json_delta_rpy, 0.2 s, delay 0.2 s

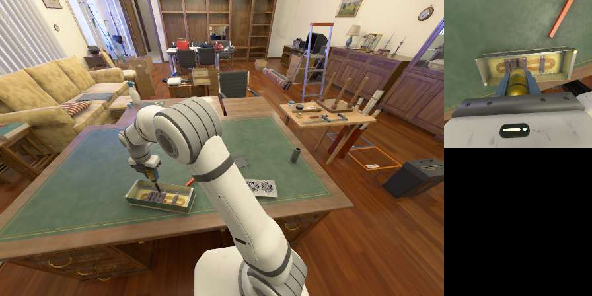R 466 407 161, 0 0 -100, -28 -96 0, 32. Base. Camera 7 140 709, 74 -9 -66, -12 -99 0

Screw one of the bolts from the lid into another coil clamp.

{"arm": {"position": {"x": 0.2, "y": -0.3, "z": -2.5}, "grip": 0.00}}
